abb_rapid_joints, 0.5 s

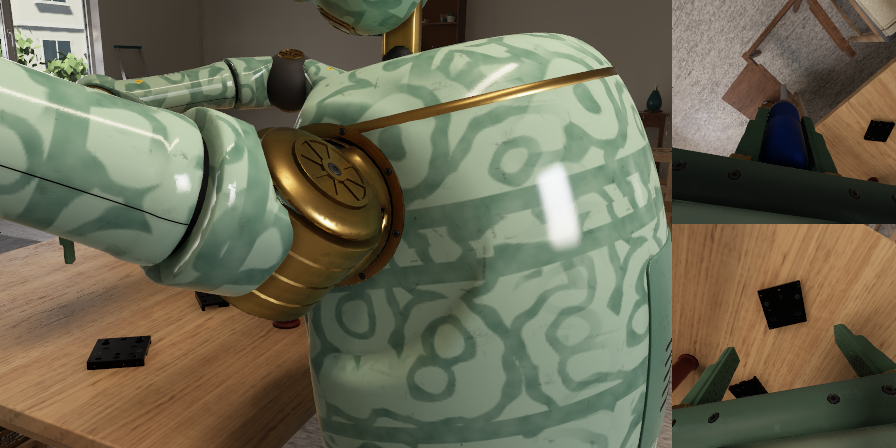R joints 120 9 -108 72 -100 98 -97, 586 -36 163, 0 0 -100, 81 58 0, 106. L joints 147 57 -112 92 -115 131 16, 503 361 321, 0 1 -100, 50 -87 -1, 34. Torso joints 209. Base. Camera -102 581 427, 44 -86 -25, -89 -46 0
T_ROB_R: MoveAbsJ [120.4,9.4,-107.7,71.5,-99.6,97.5,-97.4], vmax, fine, tool0;
T_ROB_R: g_MoveTo 105.6;
T_ROB_L: MoveAbsJ [147.2,57.2,-112.1,92.5,-115.3,131.4,15.6], vmax, fine, tool0;
T_ROB_L: g_MoveTo 34.4;
Set_torso [209.4];
Set_base [0.0,0.0,0.0];

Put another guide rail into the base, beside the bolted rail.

T_ROB_R: MoveAbsJ [116.7,9.3,-108.4,72.1,-101.1,94.0,-94.9], vmax, fine, tool0;
T_ROB_R: g_MoveTo 107.7;
T_ROB_L: MoveAbsJ [147.3,57.2,-112.0,92.3,-115.2,131.5,15.4], vmax, fine, tool0;
T_ROB_L: g_MoveTo 0.1;
Set_base [0.0,0.2,0.0];
